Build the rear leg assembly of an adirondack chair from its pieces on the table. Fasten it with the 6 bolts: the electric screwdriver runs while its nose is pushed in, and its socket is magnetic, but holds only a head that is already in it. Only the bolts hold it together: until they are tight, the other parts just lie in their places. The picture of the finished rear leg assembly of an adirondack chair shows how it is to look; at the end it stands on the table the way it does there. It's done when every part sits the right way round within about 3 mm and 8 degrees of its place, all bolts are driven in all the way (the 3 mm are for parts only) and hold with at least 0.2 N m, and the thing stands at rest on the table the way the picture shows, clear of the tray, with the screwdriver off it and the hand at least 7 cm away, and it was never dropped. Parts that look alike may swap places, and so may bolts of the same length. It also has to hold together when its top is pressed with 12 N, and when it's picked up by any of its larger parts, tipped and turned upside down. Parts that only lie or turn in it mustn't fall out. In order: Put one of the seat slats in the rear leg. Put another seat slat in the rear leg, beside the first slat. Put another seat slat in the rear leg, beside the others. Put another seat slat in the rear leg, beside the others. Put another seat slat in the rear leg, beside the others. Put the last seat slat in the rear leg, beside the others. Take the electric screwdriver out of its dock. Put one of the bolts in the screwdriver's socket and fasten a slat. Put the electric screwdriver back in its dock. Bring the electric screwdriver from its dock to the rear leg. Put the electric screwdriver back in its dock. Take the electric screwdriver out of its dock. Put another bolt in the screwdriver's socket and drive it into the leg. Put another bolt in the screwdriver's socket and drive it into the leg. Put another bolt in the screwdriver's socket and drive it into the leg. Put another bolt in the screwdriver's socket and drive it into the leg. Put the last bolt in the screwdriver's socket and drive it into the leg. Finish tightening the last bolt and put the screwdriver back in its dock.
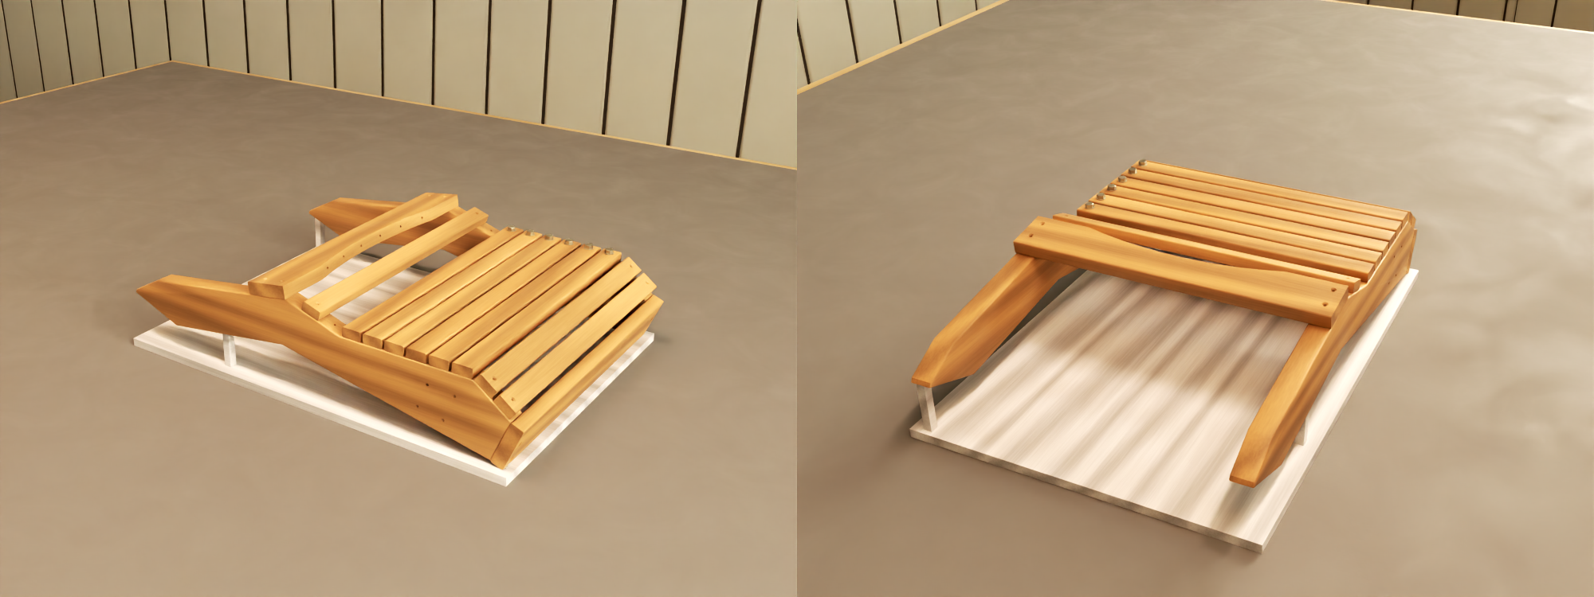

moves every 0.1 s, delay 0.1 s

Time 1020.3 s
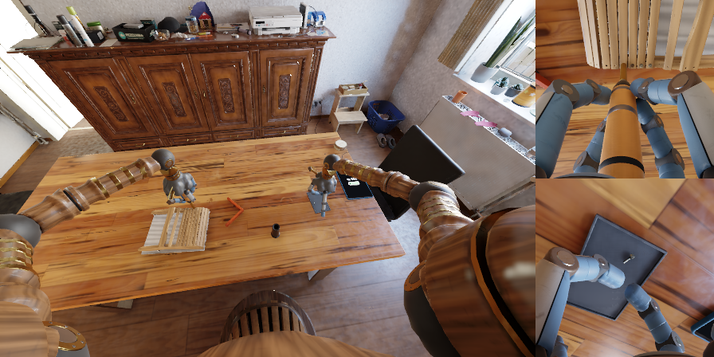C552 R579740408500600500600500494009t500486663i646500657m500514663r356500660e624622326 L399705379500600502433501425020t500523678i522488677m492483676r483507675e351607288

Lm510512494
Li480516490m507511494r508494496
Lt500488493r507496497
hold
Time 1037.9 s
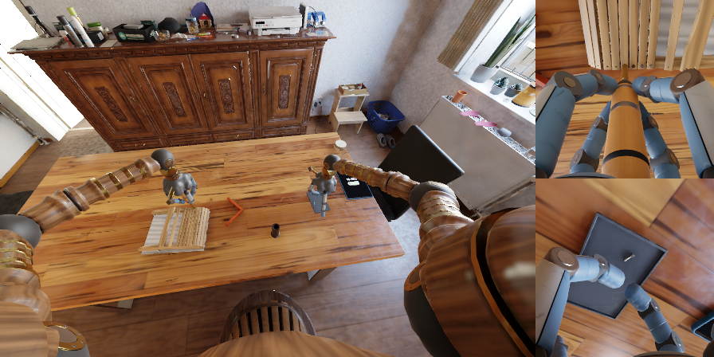C552 R578740408500600500600500495009t500486663i646500657m500514663r356500660e624622327 L399705379500600501433501426024t500526678i525500679m500482678r482500679e351607289

hold
hold
hold
Lm500516491r518502490
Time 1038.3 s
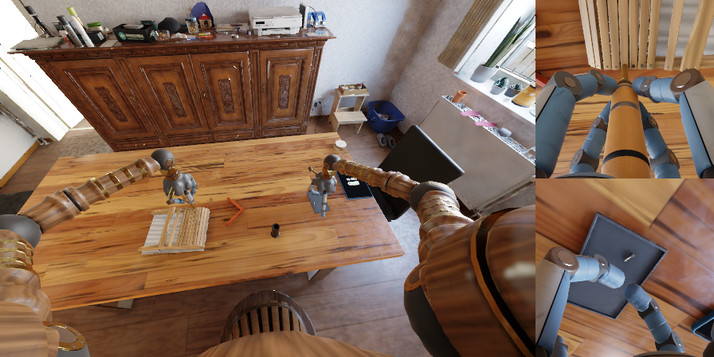C552 R578740408500600500600500495009t500486663i646500657m500514663r356500660e624622327 L399705379500600501433501426024t500526678i525500679m500482678r482500679e351607289

L500500499t499490495i484503492m500513493r515502492
L500500499501500500500t499491496i486503493m500511494r513502494
L500499500502500500500t499492496i488503494m501510495r512502494
L500499501503500499500m501509495r511501494
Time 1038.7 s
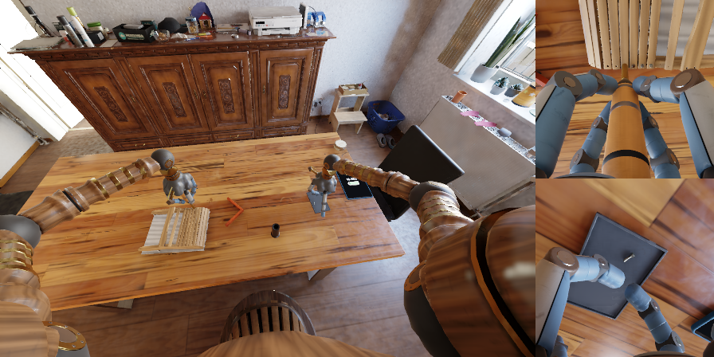C552 R578740408500600500600500495009t500486663i646500657m500514663r356500660e624622326 L399705379500600502433501426025t500526679i525500679m500482678r482500679e351607289

L500499502503500499500t499492497i489502495m500508496r510501495
L500499502503499500500m499506496r509501495
L500499501t500492497i489500495m499506497
L500499500502500500500r509501496
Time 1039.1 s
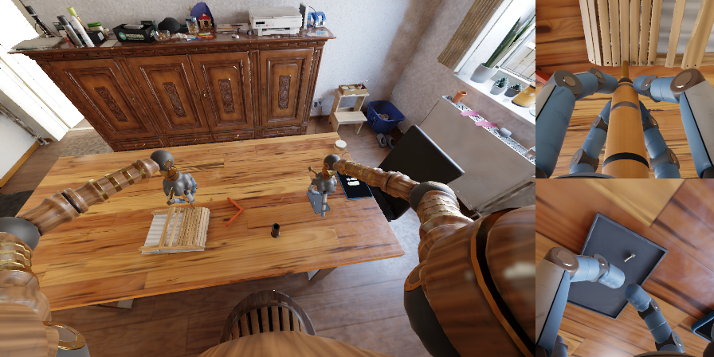C552 R578740408500600500600500495009t500486663i646500657m500514663r356500660e624622327 L399704380500600504433504425025t500527679i526502679m500482678r482500679e350608288

R500499499 Lm500505497
hold
hold
Li490501495
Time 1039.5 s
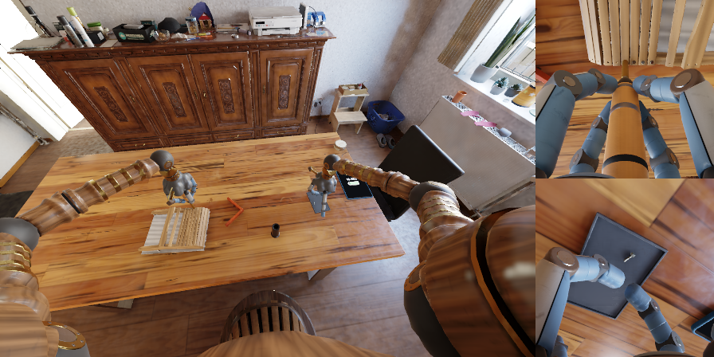C552 R578740408500600500600500495009t500486663i646500657m500514663r356500660e624622327 L399704380500600505433504426025t500527679i526501679m500482678r482500680e350608288

Lt500490495i486501493m500510495r512502493
L500500500t500486492i480501489m500516491r518502489
L500501500t500492496i488501494m500509495r511501494
Lt500499500i498500500m500501500r501500500
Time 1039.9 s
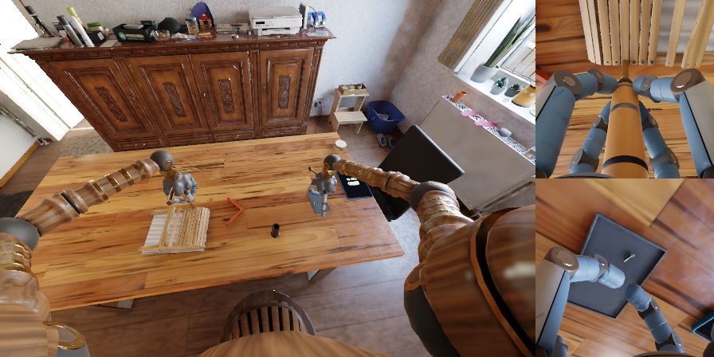C552 R578740408500600500600500495009t500486663i646500657m500514663r356500660e624622327 L399704380500600505433504426024t500526679i526501679m500483678r482500679e350608288

Lt500501500i501500500m500498500r499500500
Lt500502500i502500500m500498500r498500500
Lt500502500i502500500m500497500r498500500
Lt500502500i502500500m500497500r497500500
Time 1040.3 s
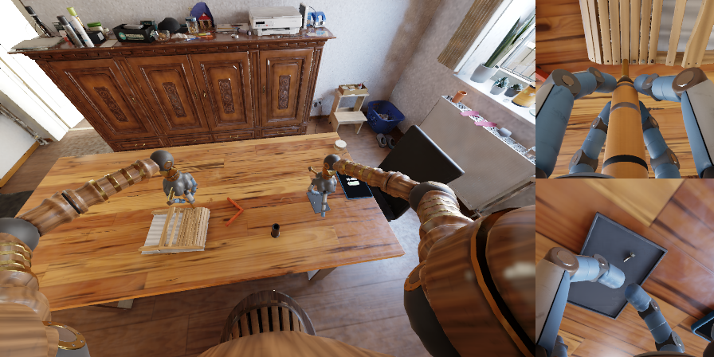C552 R578740408500600500600500495009t500486663i646500657m500514663r356500660e624622327 L399704380500600505433504426029t500529679i528501679m500481678r480500680e350608288

Lt500506500i506499500m500489501r490500500
Lr488500500
Lt500502500i502499500m500492501r491500500
Lt500498500i499500500
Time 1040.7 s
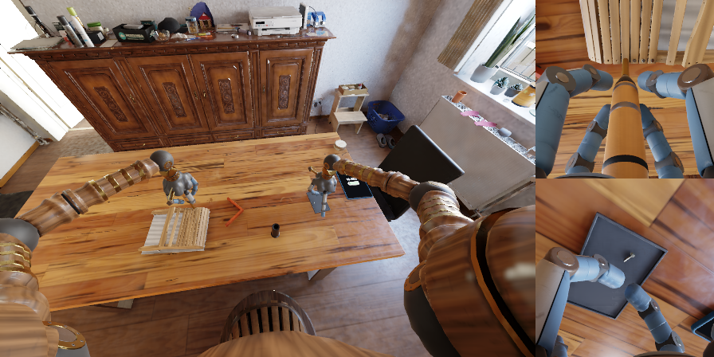C552 R578740408500600500600500495009t500486663i646500657m500514663r356500660e624622327 L399704380500600506433505426044t500535679i533500679m500471679r471500679e350608287

Lm500498500
hold
hold
L500501497499500500500
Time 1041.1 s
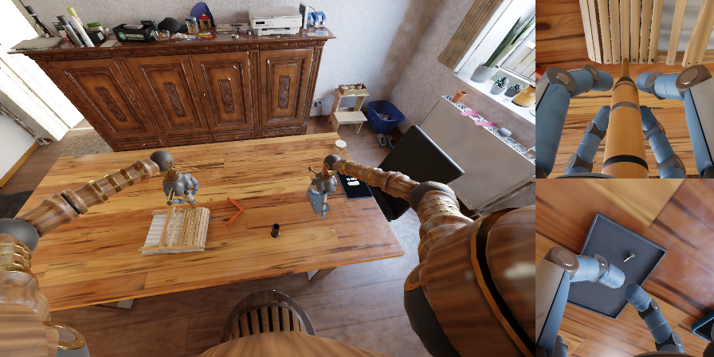C552 R578740408500600500600500495009t500486663i646500657m500514663r356500660e624622327 L399704380500600506433505426044t500532679i532500679m500469679r468500679e350608287

L500501497498500500500
L499500496497500500500
L499500496497500500500
L500501496498500500500
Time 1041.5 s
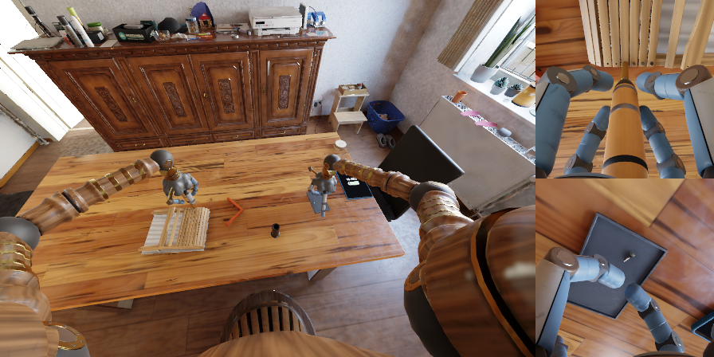C552 R578740408500600500600500495009t500486663i646500657m500514663r356500660e624622327 L399704380500600503433502426044t500532679i532500679m500469679r468500679e350608288

L500501497498500500500
hold
hold
Lt500497500i498500500m500502500r503500500
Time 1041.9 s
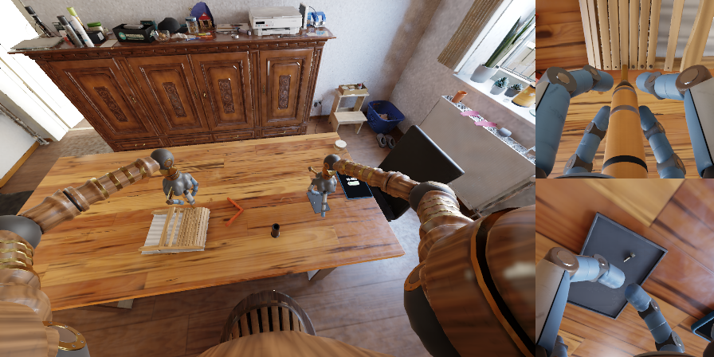C552 R578740408500600500600500495009t500486663i646500657m500514663r356500660e624622327 L399704379501600501433501426044t500532679i532500679m500469679r468500679e351608289

Lt500494500i494500500m500505500r506500500
Lr506500499
Lt500494499i494500499m500505500r507500499
Lt500494500i494500500m500505500r506500500
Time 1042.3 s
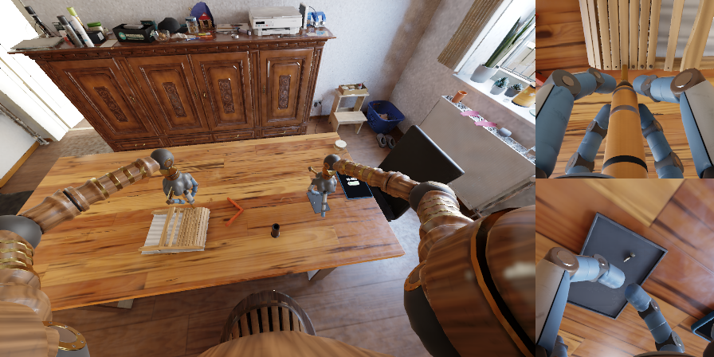C552 R578740408500600500600500495009t500486663i646500657m500514663r356500660e624622327 L399704379501600501433501426034t500527679i527500679m500473679r474500679e351608289

Lt500495500i494500500m500505500r505500500
Lt500501500i500500499m500505500r505500500
Li500500499m500506500r501500499
Lt500493497i491500496m500506497r507500496
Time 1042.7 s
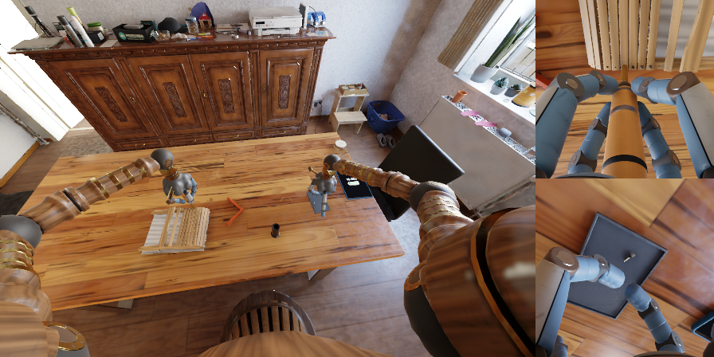C552 R578740408500600500600500495009t500486663i646500657m500514663r356500660e624622327 L399704379500600501433501426028t500525680i525500680m500477680r478500680e351608289

Lt500487495i483500493m500511493r513500493
Lt500483492i478500489m500518489r520500489
Lr520500489
hold
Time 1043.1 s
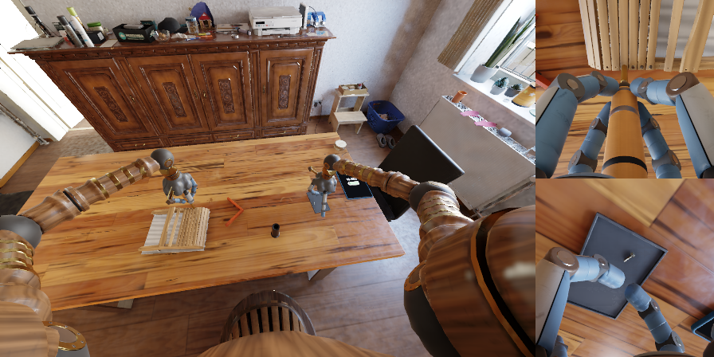C552 R578740408500600500600500495009t500486663i646500657m500514663r356500660e624622327 L399705379500600500433501426025t500522679i523500679m500478679r479500679e351608289

L501500499
Li479501489m500519489
L500506499
L500516498e505506503
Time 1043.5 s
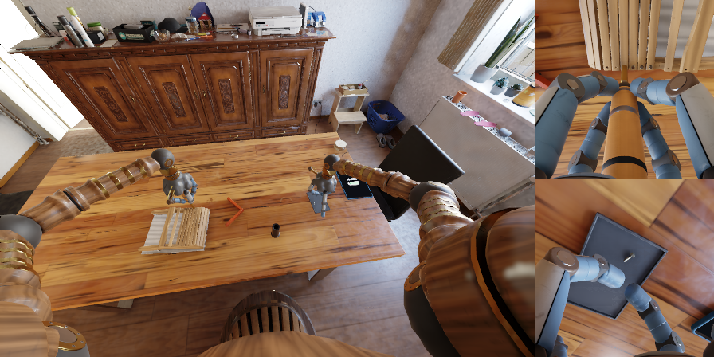C552 R578740408500600500600500495009t500486663i646500657m500514663r356500660e624622327 L399705379500600500433500426025t500522679i523500679m500478679r479500679e351608289

L500518498
Li479502489m502518490
L499511498
L499501499
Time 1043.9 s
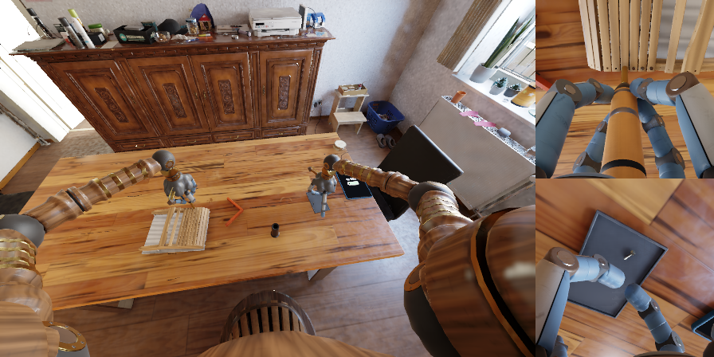C552 R578741409499600500600501495009t500486663i646500657m500514663r356500660e623623328 L398706380500600501434500425021t500522679i520489677m490481677r482510677e351608291

L500496498
L500496498
Li480510490m506516491r515492492
Li479509489
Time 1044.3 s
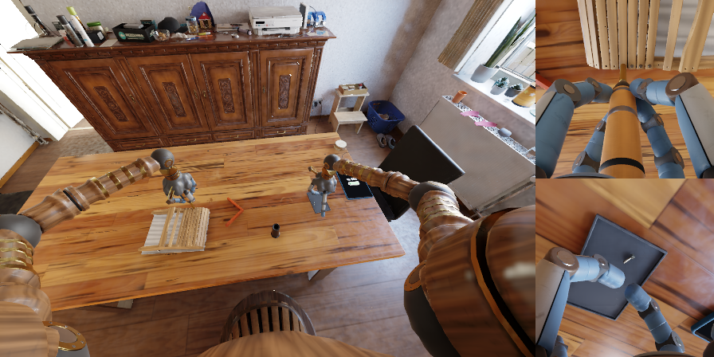C553 R579741408500600499600500495009t500486663i646500657m500514663r356500660e624622326 L399705379500600501433500425021t500522679i522489678m492481677r483509677e351607289

Lr515493492
Li480508489m505516491
Lr515494491
hold
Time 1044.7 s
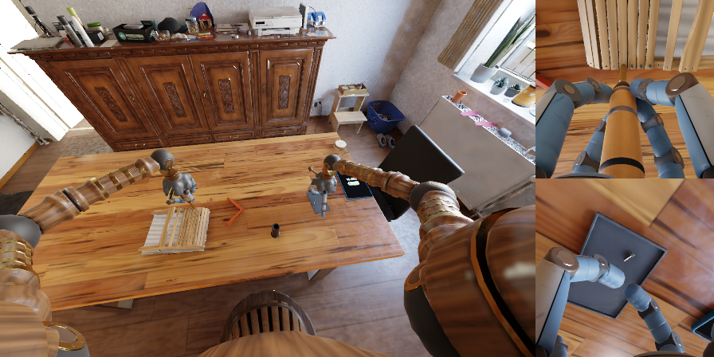C552 R578740408500600500600500495009t500486663i646500657m500514663r356500660e624622326 L399705379500600501433501426021t500521679i522489678m492481677r483509677e351607289

Li480507489m505516491
hold
Lt501487493r515494491
Lt501487493m504516490r515495491
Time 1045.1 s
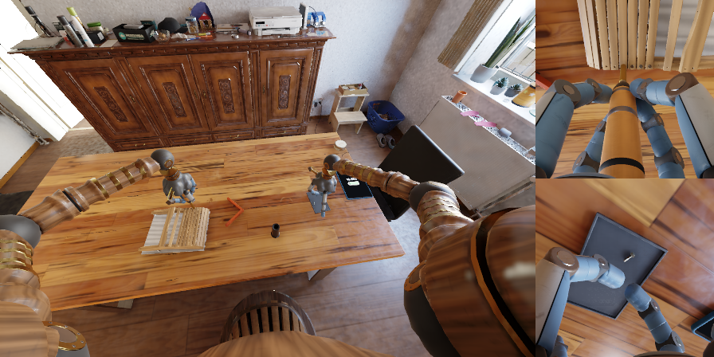C552 R578741408500600500600500495009t500486663i646500657m500514663r356500660e624622326 L399705379500600501433501426021t500521679i521488678m491481677r483509677e351607289

Lt501487493i480507489
Lm504516491r515495492
Lt501487493i480506489
Lt501487493
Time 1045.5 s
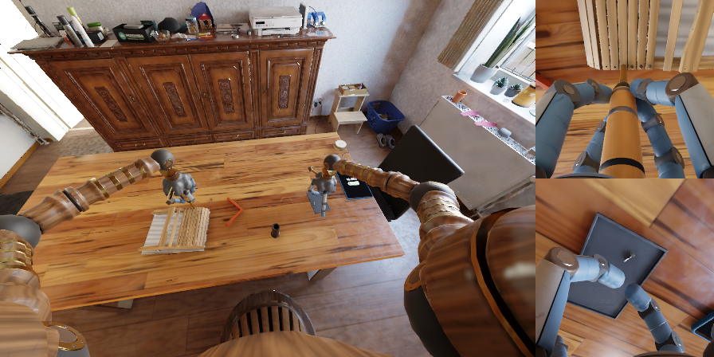C552 R578741408500600500600500495009t500486663i646500657m500514663r356500660e624622326 L399705379500600501433501426021t500521679i521488678m491481677r483510677e351607289

Lt501487493
Lt501487493i480506489r515495491
Lt501487493
Lt501487493m504516491r515496491
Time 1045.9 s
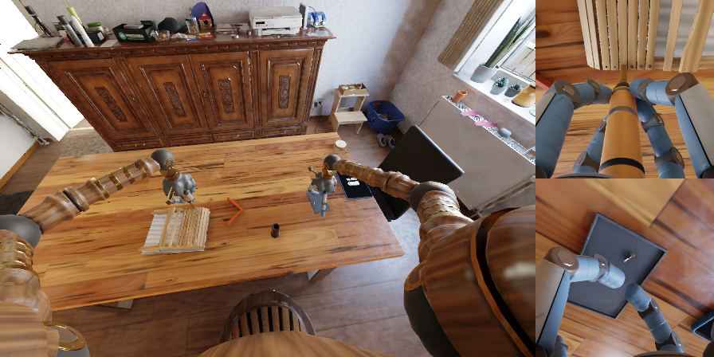C552 R578741408500600500600500495009t500486663i646500657m500514663r356500660e624622326 L399705379500600501433501426021t500521679i521488678m490481677r483510677e351607289

Lt501487493
Lt501487493
Lt501487493i480505489
Lt501487493
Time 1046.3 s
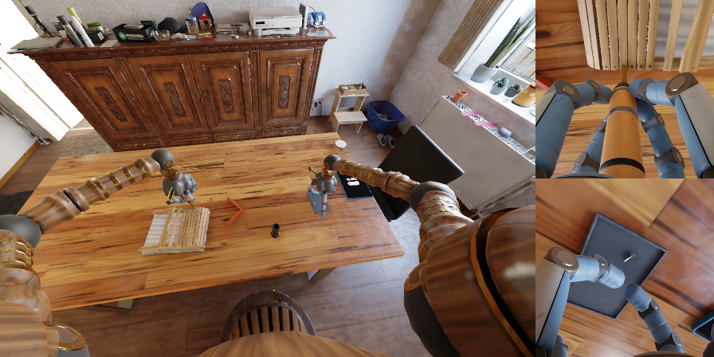C552 R578741408500600500600500495009t500486663i646500657m500514663r356500660e624622326 L399705379500600501433501426021t500521679i521487678m490481677r483510677e351607289

Lt501487493m504516491
Lt501487494
Lt501487494
Lt501487493
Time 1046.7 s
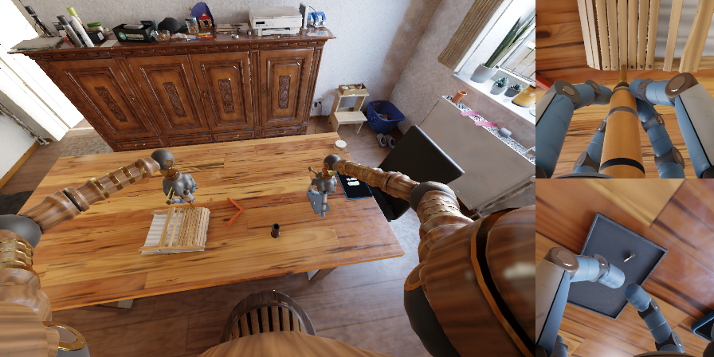C552 R578741408500600500600500495009t500486663i646500657m500514663r356500660e624622326 L399705379500600501433500426021t500521679i520487677m490481677r483510677e351607289

Lt501487493
Lt501487493r515496492
Lt501488493m504516491
Lt501488493
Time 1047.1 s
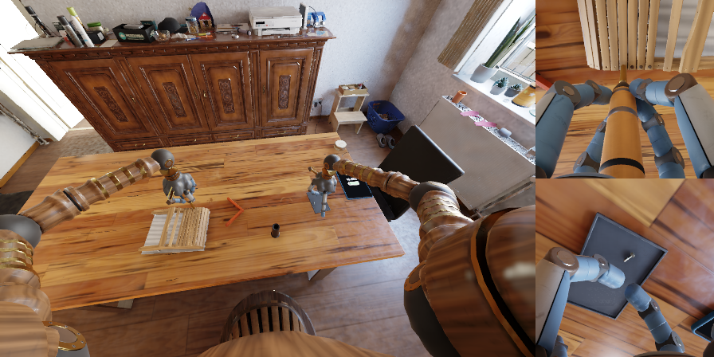C552 R578741408500600500600500495009t500486663i646500657m500514663r356500660e624622326 L399705379500600501433500426021t500521679i520487677m490481677r483510677e351607289

Lt501488493
Lt502487493
Lt502487493
Lt502487493i481505489
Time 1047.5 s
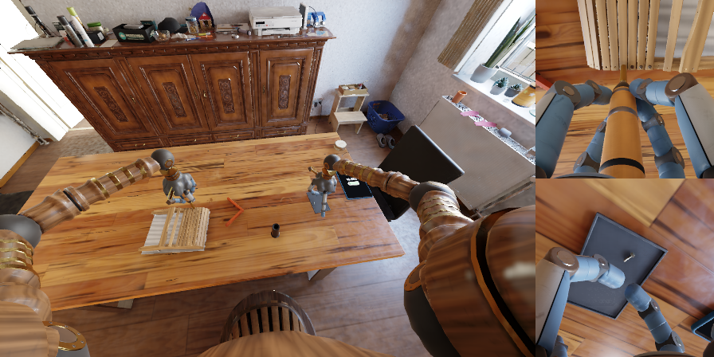C552 R578741408500600500600500495009t500486663i646500657m500514663r356500660e624622326 L399705379500600501433500426021t500521679i520487677m490481677r483510677e351607289

Lt502488493r515497491
Lt502488493
Lt502488494
Lt502487494m504516491
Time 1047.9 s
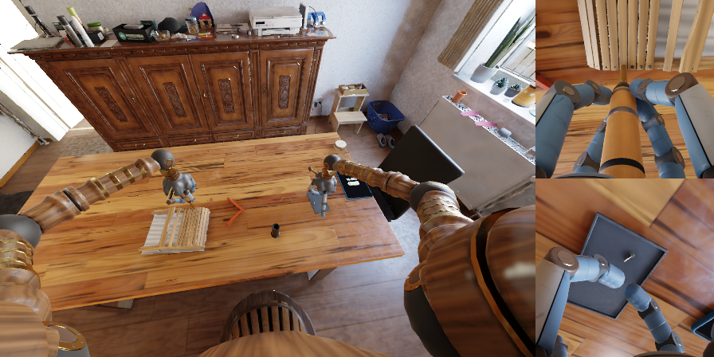C552 R578741408500600500600500495009t500486663i646500657m500514663r356500660e624622326 L399705379500600501433500426021t500521679i520487677m489481677r483511677e351607289

Lt502487494i481505490
Lt502487493
Lt502487493
Lt502488493
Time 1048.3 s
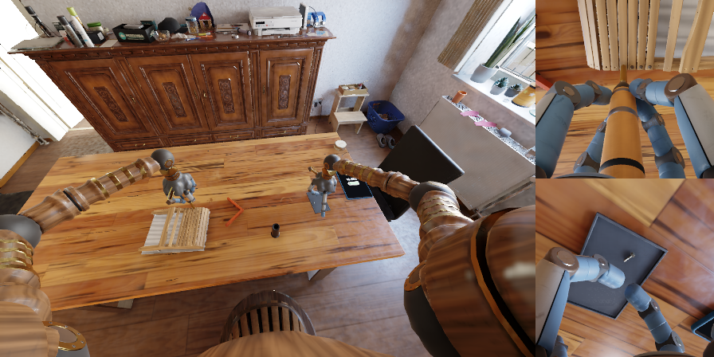C552 R578741408500600500600500495009t500486663i646500657m500514663r356500660e624622327 L399705379500600501433500426020t500521679i520486677m489481677r483511677e351607289

Lt502488493
Lt502488493
Lt502487493
L501499499501500500500t502489495i484505492m504513493r512496494
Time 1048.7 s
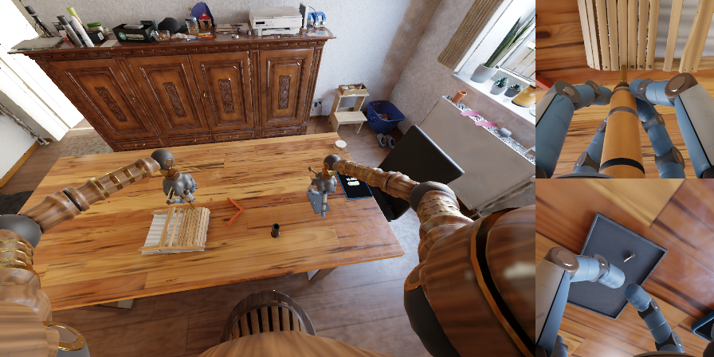C552 R578741408500600500600500495009t500486663i646500657m500514663r356500660e624622326 L399705379500600501433500426020t500521679i520486677m489481677r483511677e351607289

L501499500t502491495i486506493m504511494r510496495
L500499500501500500500t502492496i488507494m504509495r508496496
L499498500502500501500t502492496m504508496
L499498500t501492496i489507495m505508496r507495496
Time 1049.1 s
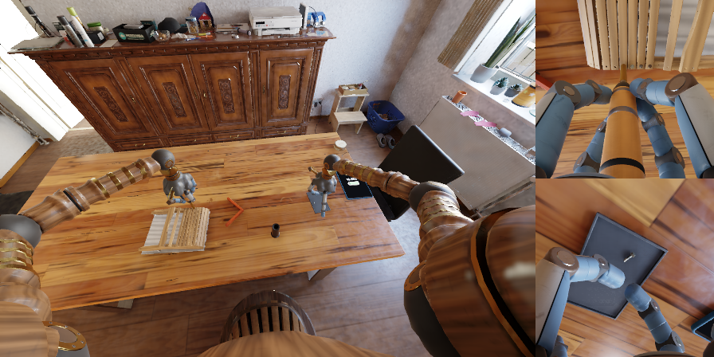C552 R578741408500600500600500495009t500486663i646500657m500514663r356500660e624622327 L399705379499600501433500426021t500522679i521487678m490481677r483511677e351607289

Lt501493496m504507496r506495497
Lt501493496i489507495
Lt501493496m504507497r505495497
Lt501493497m504506497
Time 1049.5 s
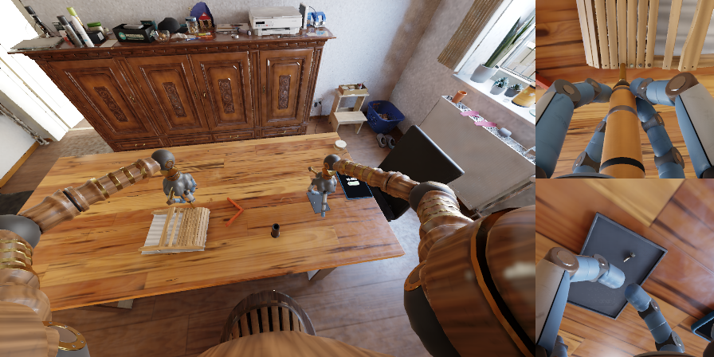C552 R578741408500600500600500495009t500486663i646500657m500514663r356500660e624622326 L399705379499600502433501426022t500522679i522488679m491481677r483510677e351607289

Lt501493497
Lt501493497
Lt501493497r505496498
L500499499500500501500t501493496
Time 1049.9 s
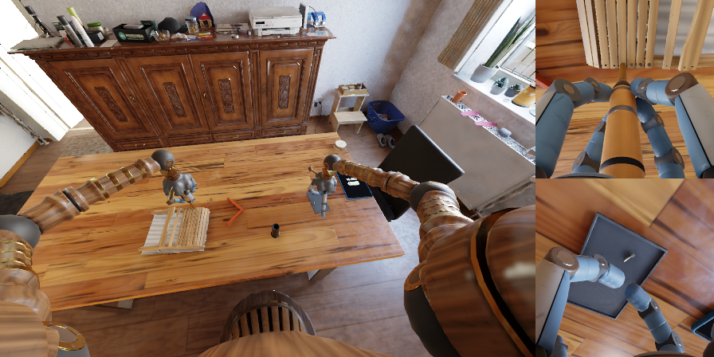C552 R578741408500600500600500495009t500486663i646500657m500514663r356500660e624622326 L399705379499600502433501426022t500522680i523489679m492480677r482509677e351607289

Lt501493496
Lt501493497
Lt501493497
Lt501493497
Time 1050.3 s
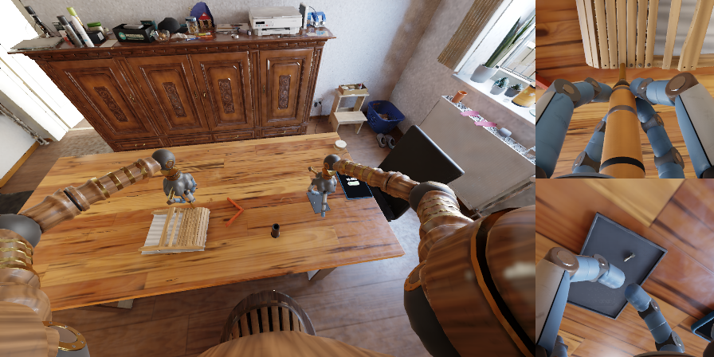C552 R578741408500600500600500495009t500486663i646500657m500514663r356500660e624622326 L399705379498600502433500426022t500522680i523489679m492480677r482509677e351607289

Lt501493496
Lt501493497
Lt501493497
Lt501493496i487506494m503507496r506496497
